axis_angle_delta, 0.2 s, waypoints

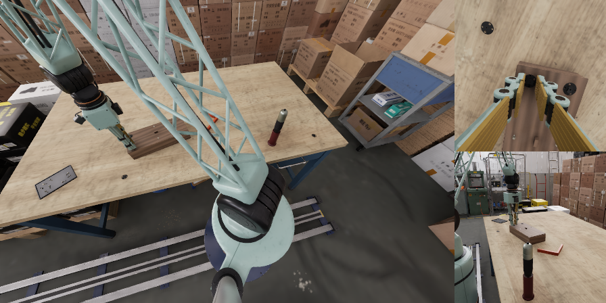R 651 2 88, 0 -1 -100, 89 -46 0, 21. Base. Camera 16 148 668, 29 -49 -82, -86 -51 0

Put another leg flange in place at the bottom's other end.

position: -0.3 -0.2 1.1; rotation: -0.41 0.28 -0.87 0.3; gripper: 5.2
base: 0.0 0.0 0.0
